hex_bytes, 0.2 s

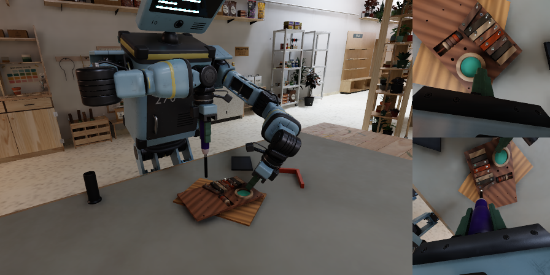R -12 252 767, 0 100 0, 39 0 -92, 34. L 141 428 730, -47 85 23, 44 0 90, 0. Base. Camera 472, -1 31 95, 100 3 0

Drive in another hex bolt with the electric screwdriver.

800800800800800800D0F800800800800800800FF8800800800
